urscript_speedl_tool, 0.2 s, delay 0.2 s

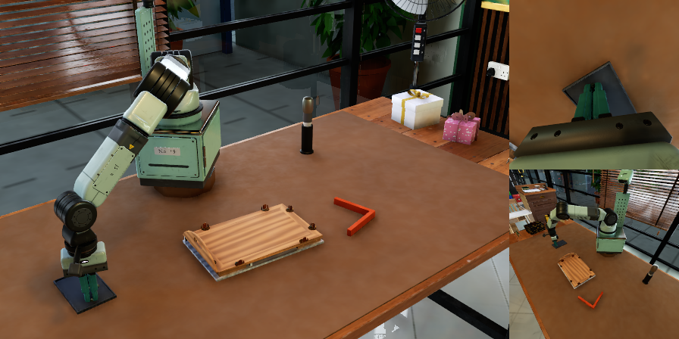R -398 859 1087, 0 100 0, -96 0 -28, 6. Camera 875, -1 45 89, 100 2 0

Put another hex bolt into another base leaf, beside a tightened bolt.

speedl(in_tool([0.000, 0.000, -0.027, 0.00, 0.00, 0.00]), a=5)
rq_move(246)
